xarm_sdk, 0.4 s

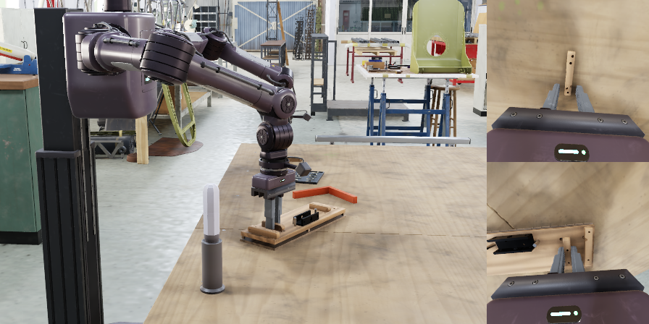R 487 -268 802, -1 0 -100, -55 -84 1, 12. L 475 569 780, -1 0 -100, 3 -100 0, 32. Base. Camera 561 -1653 1265, -10 97 -22, 99 10 0
right.set_servo_cartesian([486.7, -268.5, 802.1, 179.4, 0.4, -33.2])
right.set_gripper_position(92)
left.set_servo_cartesian([475.1, 569.1, 780.4, 179.9, 0.3, 1.7])
left.set_gripper_position(247)
base.move(0.0, 0.0, 0.0)

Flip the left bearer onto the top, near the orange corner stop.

right.set_servo_cartesian([487.1, -267.9, 797.1, 179.5, 0.4, -33.2])
right.set_gripper_position(0)
left.set_servo_cartesian([473.7, 569.7, 772.8, 179.8, 0.3, 1.7])
